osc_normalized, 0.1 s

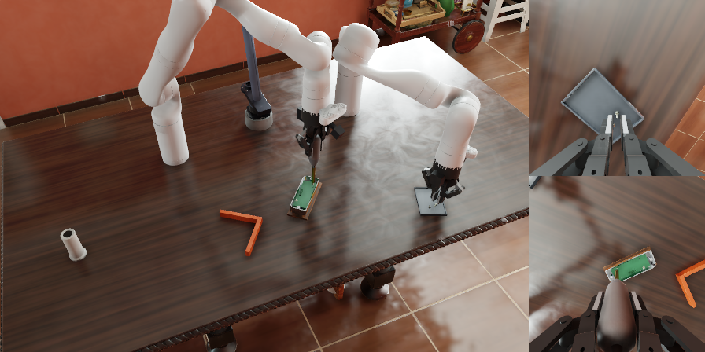R 399 32 192, 0 1 -100, 39 -92 0, 35. L 599 344 50, 0 0 -100, 92 39 0, 10. Camera 1359 -447 1132, -68 23 -70, 36 93 -4

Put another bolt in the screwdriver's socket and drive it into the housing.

[0.002, 0.003, -0.013, 0.000, 0.000, 0.000, 0.40, 0.000, 0.000, 0.000, 0.000, 0.000, 0.000, 0.77]
